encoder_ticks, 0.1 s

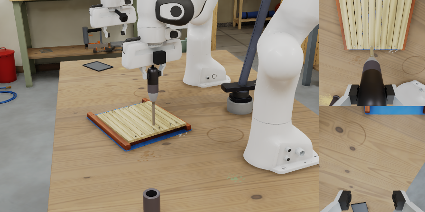R joints -23 -24 24 152 22 55 -125, 440 -330 259, -5 14 -99, 93 36 0, 60. L joints 22 -22 12 158 6 44 -40, 374 156 232, 1 0 -100, -93 -36 -1, 36. Camera 587 1299 625, -18 -90 -40, -98 21 -2
1786,1778,2327,3778,2294,2674,624,60,2299,1795,2181,3842,2120,2550,1589,36

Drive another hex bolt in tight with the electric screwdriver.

1786,1778,2327,3778,2294,2674,624,60,2297,1800,2180,3845,2119,2543,1587,0
